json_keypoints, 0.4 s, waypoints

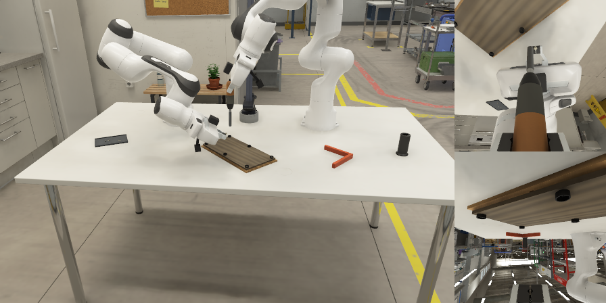R 501 -61 877, -22 84 -50, -97 -24 1, 2. L 483 -30 1066, 7 -48 -88, 99 13 0, 30. Camera 1843 159 1439, -90 -14 -42, -14 99 -3
{"right": {"points": [527.0, -161.1, 937.4, 511.6, -57.9, 877.1, 490.6, -63.2, 877.4]}, "left": {"points": [475.4, 27.3, 1171.3, 508.2, -26.6, 1066.2, 458.5, -33.3, 1066.1]}}

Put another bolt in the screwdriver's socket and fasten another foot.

{"right": {"points": [520.9, -149.6, 933.0, 503.2, -44.4, 877.2, 483.9, -49.6, 877.1]}, "left": {"points": [474.9, 28.0, 1172.1, 492.8, -28.0, 1066.9, 473.0, -30.6, 1066.9]}}
